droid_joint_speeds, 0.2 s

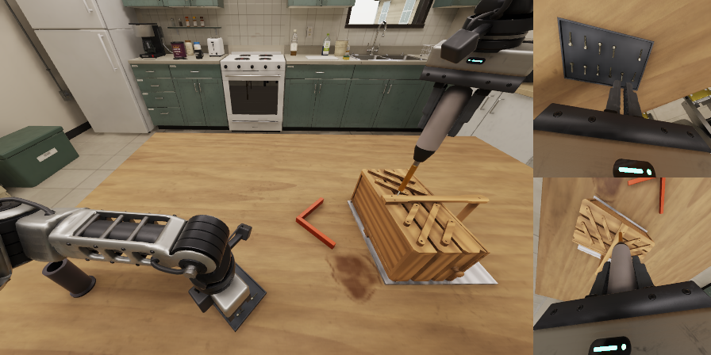R joints 126 51 -104 89 -75 104 -99, 464 -303 344, 9 -9 -99, 71 71 0, 36. L joints 66 36 -90 132 -115 90 54, 272 84 46, 0 -3 -100, -66 -75 2, 7. Torso joints 361. Base. Camera 126 2 486, 78 2 -62, 2 -100 0

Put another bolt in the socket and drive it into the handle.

[0.00, 0.00, 0.00, 0.00, 0.00, 0.00, -0.01, 0.77, -0.09, -0.06, -0.14, -0.06, -0.19, 0.04, 0.10, 0.92, 0.000, 0.000, 0.000, 0.00]
